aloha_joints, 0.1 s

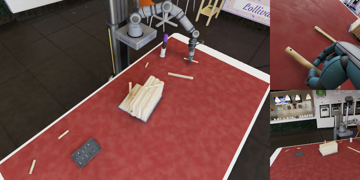R joints -41 63 -23 70 -23 50 120, 588 141 26, 17 5 -98, 33 -94 1, 1, tips 15 30 90, 15 50 91, 6 38 53. Torso joints 521. Base. Camera 921 -969 946, -40 46 -79, 74 67 1
[-0.713, 1.097, -0.403, 1.217, -0.407, 0.877, 2.087, 0.02, 0.015, 0.030, 0.090, 0.015, 0.050, 0.091, 0.006, 0.038, 0.053, 0.521, 0.000, 0.000, 0.000]

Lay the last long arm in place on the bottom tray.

[-0.712, 1.028, -0.417, 1.238, -0.384, 0.947, 2.096, 0.00, 0.016, 0.034, 0.088, 0.016, 0.045, 0.089, 0.006, 0.038, 0.054, 0.521, 0.000, 0.000, 0.000]
